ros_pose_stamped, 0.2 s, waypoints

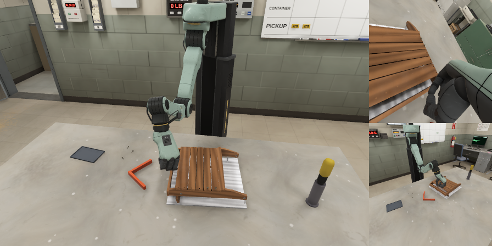R 654 299 112, 3 -22 -98, 38 91 -19, 0, tips 22 47 128, 25 65 131, 9 52 84, -13 50 75. Base. Camera 1147 823 768, -64 -56 -53, -65 76 -1
pose: {position: {x: 0.6542, y: 0.2986, z: 0.1119}, orientation: {x: 0.192, y: 0.975, z: -0.104, w: 0.038}}
gripper: {position: 0.0000}
thumb: {thumb_x: 0.0222, thumb_y: 0.0466, thumb_z: 0.1285}
index: {index_x: 0.0248, index_y: 0.0651, index_z: 0.1308}
middle: {middle_x: 0.0085, middle_y: 0.0520, middle_z: 0.0840}
ring: {ring_x: -0.0134, ring_y: 0.0496, ring_z: 0.0751}
base: {forward: 0.0000, left: 0.0000, turn_left: 0.000}

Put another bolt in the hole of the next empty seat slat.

pose: {position: {x: 0.6533, y: 0.3491, z: 0.1109}, orientation: {x: 0.211, y: 0.969, z: -0.122, w: 0.027}}
thumb: {thumb_x: 0.0224, thumb_y: 0.0481, thumb_z: 0.1273}
index: {index_x: 0.0249, index_y: 0.0638, index_z: 0.1303}
middle: {middle_x: 0.0085, middle_y: 0.0521, middle_z: 0.0842}
ring: {ring_x: -0.0134, ring_y: 0.0496, ring_z: 0.0752}
